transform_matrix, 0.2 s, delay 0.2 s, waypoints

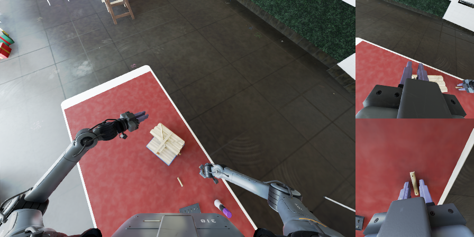R 177 -204 16, 0 -1 -100, 77 -63 1, 26. L 481 190 422, 60 -60 -53, -71 -71 0, 17. Base. Head 0 69. Camera 216 0 1048, 36 0 -93, 0 -100 0
right matrix: 0.635 0.773 0.002 0.177 0.773 -0.635 -0.012 -0.204 -0.008 0.009 -1.000 0.016; gripper: 0.026
left matrix: 0.377 -0.707 0.598 0.481 -0.374 -0.707 -0.601 0.190 0.847 0.003 -0.531 0.422; gripper: 0.017
base: 0.000 0.000 0.000
head: -0.001 1.200

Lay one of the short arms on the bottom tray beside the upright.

right matrix: 0.635 0.772 0.003 0.179 0.772 -0.635 -0.012 -0.205 -0.007 0.010 -1.000 0.014
left matrix: 0.369 -0.711 0.599 0.481 -0.376 -0.703 -0.604 0.188 0.850 -0.002 -0.526 0.422
head: 0.001 1.199
